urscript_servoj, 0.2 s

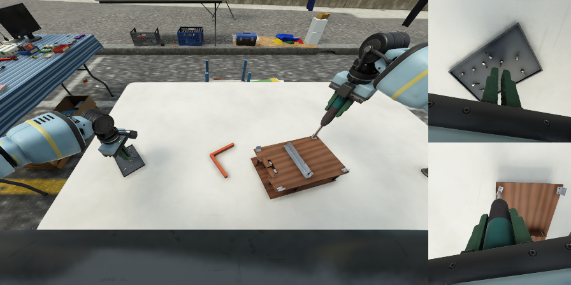R joints 103 46 -72 58 -101 98 -109, 603 -442 234, 0 0 -100, -87 -50 1, 33. L joints 89 52 -88 80 79 -73 111, 528 384 42, -1 0 -100, -99 12 1, 7. Torso joints 454. Base. Camera 161 0 603, 62 0 -78, 0 -100 0
servoj([1.7966, 0.7989, -1.2511, 1.0199, -1.7678, 1.7114, -1.8992]) # right
rq_move(179) # right
servoj([1.5449, 0.9146, -1.5291, 1.3907, 1.3805, -1.2732, 1.9443]) # left
rq_move(239) # left
set_torso([0.454])
set_base([0.000, 0.000, 0.0000])

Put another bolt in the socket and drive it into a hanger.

servoj([1.7951, 0.7995, -1.2499, 1.0202, -1.7701, 1.7030, -1.9000]) # right
rq_move(253) # right
servoj([1.5436, 0.9128, -1.5297, 1.3876, 1.3808, -1.2724, 1.9428]) # left
rq_move(236) # left
